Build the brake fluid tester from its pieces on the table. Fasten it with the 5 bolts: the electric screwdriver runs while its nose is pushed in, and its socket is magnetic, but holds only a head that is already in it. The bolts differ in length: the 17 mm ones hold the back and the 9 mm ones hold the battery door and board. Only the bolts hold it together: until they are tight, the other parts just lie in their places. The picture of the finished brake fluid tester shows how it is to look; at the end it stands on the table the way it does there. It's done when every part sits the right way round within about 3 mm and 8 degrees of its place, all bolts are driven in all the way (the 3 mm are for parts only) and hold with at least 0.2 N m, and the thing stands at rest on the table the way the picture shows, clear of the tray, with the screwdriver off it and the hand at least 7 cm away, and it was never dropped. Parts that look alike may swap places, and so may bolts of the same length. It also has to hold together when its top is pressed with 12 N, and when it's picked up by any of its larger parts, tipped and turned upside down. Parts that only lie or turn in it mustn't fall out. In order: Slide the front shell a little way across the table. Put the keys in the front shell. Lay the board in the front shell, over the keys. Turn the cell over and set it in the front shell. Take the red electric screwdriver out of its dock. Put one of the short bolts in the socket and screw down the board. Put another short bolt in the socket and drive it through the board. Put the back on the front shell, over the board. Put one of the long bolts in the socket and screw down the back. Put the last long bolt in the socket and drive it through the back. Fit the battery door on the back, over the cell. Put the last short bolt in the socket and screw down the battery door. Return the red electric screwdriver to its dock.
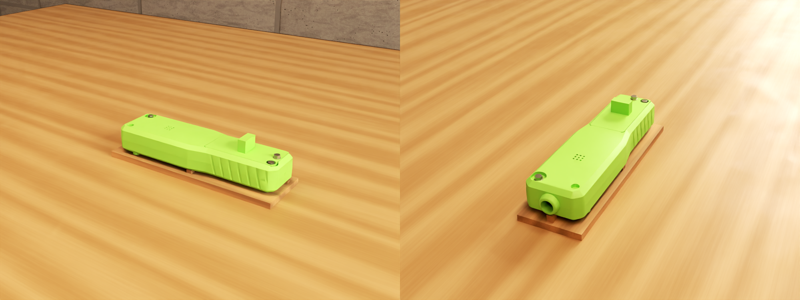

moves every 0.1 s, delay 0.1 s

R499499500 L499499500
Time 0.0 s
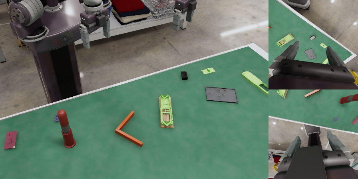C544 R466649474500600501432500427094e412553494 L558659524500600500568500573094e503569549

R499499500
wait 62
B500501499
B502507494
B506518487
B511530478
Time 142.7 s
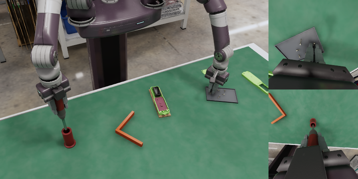C544 R436678410501600501424501435032e439585470 L600730486500600500425500566008e576613515

hold
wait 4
L500500501500500500497
hold
hold
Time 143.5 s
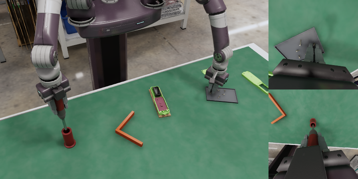C544 R436678410501600501424501435032e439585470 L600730486501600500425500567002e576614514

hold
hold
hold
hold
hold
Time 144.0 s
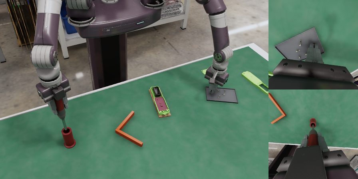C544 R436678410501600501424501435032e439585470 L600730486501600500425500567002e576614514

hold
L499500501500500500497
L499499502
L499496502
L500490501499500500504
L501483501
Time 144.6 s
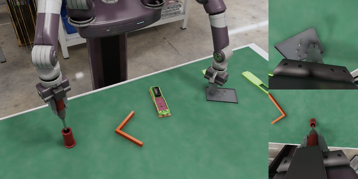C544 R436678410501600501424501435032e439585470 L599730486501600500425500567002e575613514

L501477501
L500474501
L499477501
L500483501
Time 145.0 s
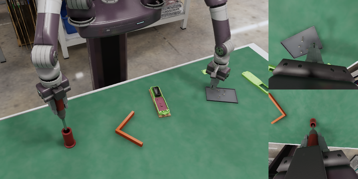C544 R436678410501600501424501435032e439585470 L600721486501600499425501567002e574605516

L500490501
hold
hold
hold
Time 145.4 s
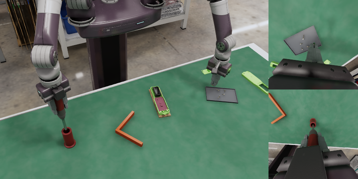C544 R436678410501600501424501435032e439585470 L599717486500600500425501567002e574602517

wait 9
L499499501500500500490
R503498503500499499500 L496499500500500501500
R506499505501499498500 L492500499500501502500
R511501510502498496500 L483500496499502504500
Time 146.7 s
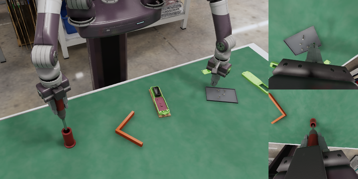C544 R437678410501600501424501435032e439585470 L599717486500600500425500567002e573602517

R517503514503497494500 L474501494498503506500
R524503519504497492500 L465500492498505508500
R529504524505496490500 L458499492497506510500
R532503528506495489500e506494501 L454499492496506511500
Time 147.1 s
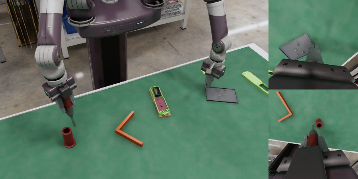C544 R444679415509599505427510432032e440584471 L589717483493600498429496570002e570601515

R533503530506495489500 L452499492496506511500
R534501530506496488500 L451499492495506511500
R535501531506496488500 L450499492495506511500
R536498533505496488500 L450496492494506511500
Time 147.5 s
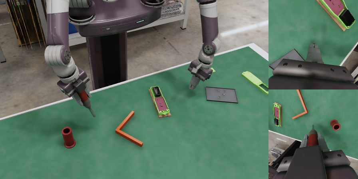C544 R458681426524596514434526429032e443581473 L569717479478597494436490576002e564600512

R536497534505497487500 L450495491493506511500
R534496536505498487500 L450494492493506511500
R532496536505498488500 L449494493492506511500
R531495535504498488500 L449493494491505510500
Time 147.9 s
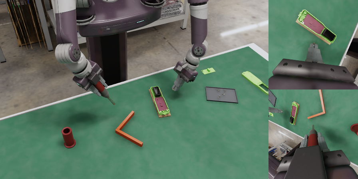C544 R473681440539589521443542429032e446579476 L548716475464592489445488583002e557600509

R529495534504499489500 L450493495491504509500
R526495531504500490500 L451492496490504509500
R523496528503500492500 L453492497490504508500
R519498522502500494500 L460493498490503507500
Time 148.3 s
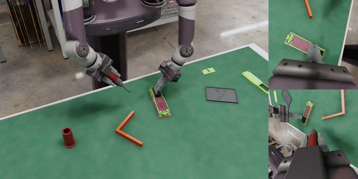C544 R485680453552581526451553431032e449578480 L527713473451585481452492587002e548600509

R515501517502500496500 L467493499492503506500
R511502511501500497500 L477495500494502504500
R507503506 L485497501496501502500
R504502504 L492498501497500501500
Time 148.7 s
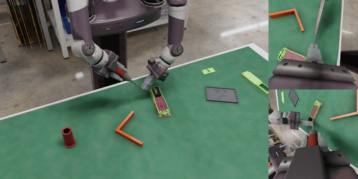C544 R492681460557577528455558432032e451578482 L513711472444579474456499590002e541600511

R502502503
hold
hold
hold
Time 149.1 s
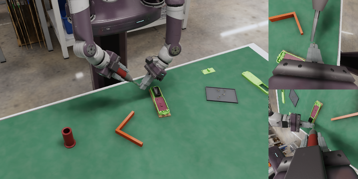C544 R493682461557577528455558432032e452579482 L511711472444578472456500590002e540600511

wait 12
R500499502
R499500503
R498502504
R497503504
R497504505
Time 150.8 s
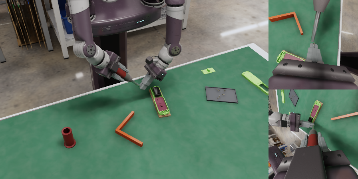C544 R492683461557577528455558432032e452579482 L511711472444578472456500590002e540600511

R498504505
R499503504
R501502503 L501498502
R502501502
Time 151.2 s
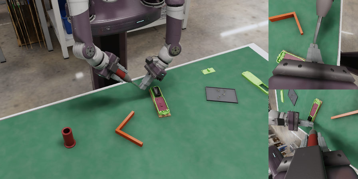C544 R491685463557577528455558432032e451580481 L511711472444578472456500590002e540600511

L500499501
hold
hold
hold
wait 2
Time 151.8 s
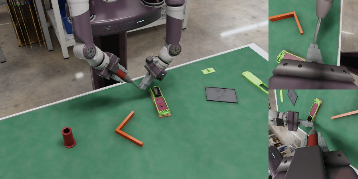C544 R492685463557577528455558432032e452581481 L512711472444578472456500590002e540600511

R501500501501501500500
R501500502505507502500
R502501503511515505500
R502501503520527509500
R502500503528537513500
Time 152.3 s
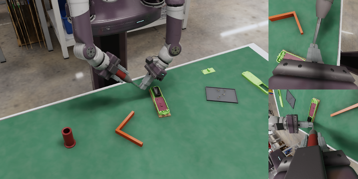C544 R492686463557577528443562447032e452581481 L512711472444578472456500590002e540600511

R502499502532543515500
R503500502532545516500
R503500502532544516500
R502500502529540514500
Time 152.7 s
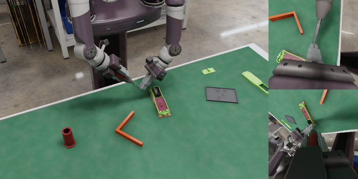C544 R493686463557577528418554519032e453579479 L512711472444578472456500590001e540600511

R501500502514519506500
R500500502497496498500
R500500502492489496500
hold
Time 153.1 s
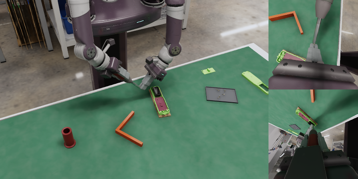C544 R493685463558577528420545541032e453579478 L512711472444578472456500590001e540600511

hold
R501500502
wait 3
R501500502499498499500
R501500503494492497500
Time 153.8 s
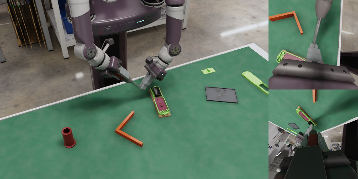C544 R492685463557577528420546538032e453579478 L512711472444578472456500590002e540600511

R502500503488483493500
R501500503479471489500
R500500503471461486500
R499501503468456484500
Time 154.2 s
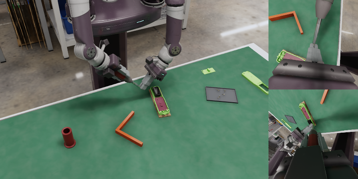C544 R493685463558577528420560500032e452580479 L512711472444578472456500590002e540600511

R500501503467455484500
R500501502468456484500
R500501502473464487500
R501501502490487495500
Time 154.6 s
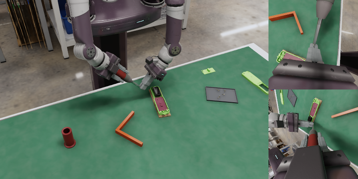C544 R492686463558577528457558430032e452581481 L512711472444578472456500590002e540600511

R501500502505507503500
R501499502507510504500
hold
hold
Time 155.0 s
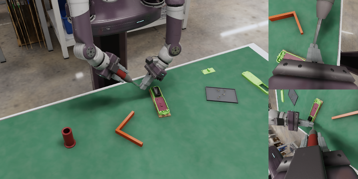C544 R492686463558577528455558432032e452581481 L512711472444578472456500590002e540600511

R500500502
hold
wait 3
R500499501
R499497500
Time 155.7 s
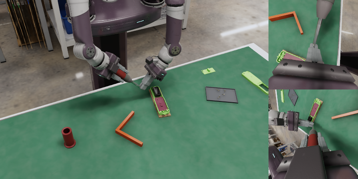C544 R492685463558577528455558432032e452581481 L511711472444578472456500590002e540600511

R498496500
R498494499
R500493497
R501493496
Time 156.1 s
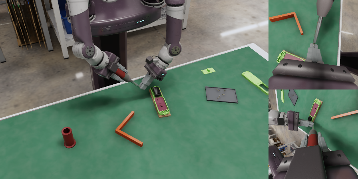C544 R491684463558577528455558432032e451580482 L511710472444578472456501590002e540600511

R501494497
R500495498 L500500501
hold
hold
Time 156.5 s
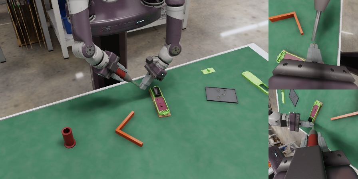C544 R492682461558577528455558432032e451579482 L511711472444578472456500590002e540600511

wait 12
R500500503
R499502505
R499504506
R499505506
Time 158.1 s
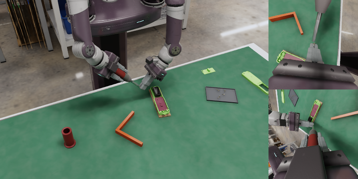C544 R492683462558577528455558432032e451580482 L511711472444578472456500590002e540600511

R500504505
R501502503
R502501502
hold
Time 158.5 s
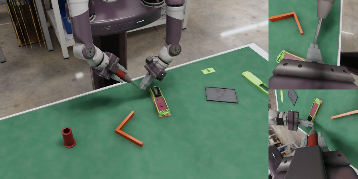C544 R492686463558577528455558432032e451581481 L511711472444578472456500590002e540600511

R501499501500500500500 L500498501
R501499501
hold
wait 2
R501500502497496499500
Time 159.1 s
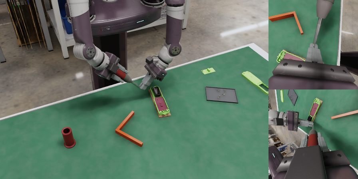C544 R492686463557577528455558432032e452581481 L512711472444578472456500590002e540600511

R502501502492490496500 L499498501
R502501502484479492500
R502500502475466488500
R502500502469459485500
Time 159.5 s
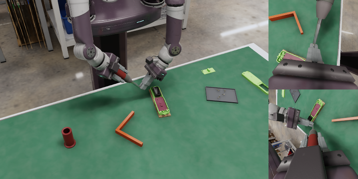C544 R492686463557577528470552420032e452582482 L512711472444578472456500590002e540600511

R501500502467456484500
R501500502467456484500
R501500501467457484500
R501500501478472490500
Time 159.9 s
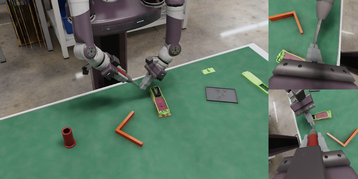C544 R492686463558577527533509406032e451583485 L512711472444578472456500590002e540600511

R501500501497497499500
R501500501507510504500
R500500501505508503500
hold
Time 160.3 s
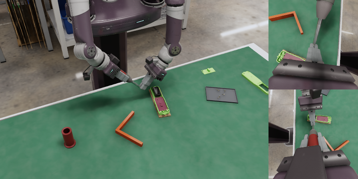C544 R492686463558577527548495413032e451584485 L512711472444578472456500590002e540600511

R500500502500501500500
hold
R501500501
hold
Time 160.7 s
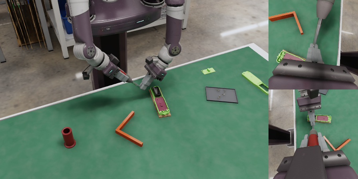C544 R492686463558577527546496411032e451584485 L511711472444578472456500590002e540600511

hold
R501500502503506502500
R501500502509513505500
R501501502518525509500
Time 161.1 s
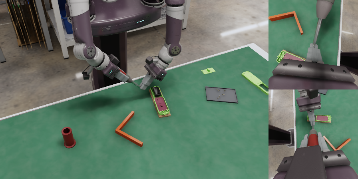C544 R492686463558577527544499410032e451583485 L512711472444578472456500590002e540600511

R501501502526536513500
R501500502531543516500
R502500502533544516500
R501500502532544516500
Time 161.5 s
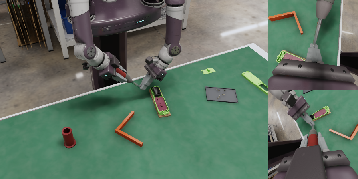C544 R492686463557577528497536407032e451582483 L511711472444578472456500590002e540600511

R500500501531542515500
R500500501517523509500
R500500501498498500500
R500500501491489496500
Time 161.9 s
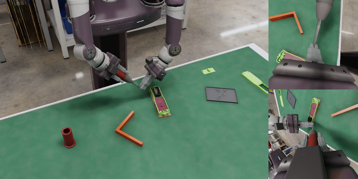C544 R492686463558577528447562442032e452581481 L511711472444578472456500590002e540600511

hold
hold
hold
hold
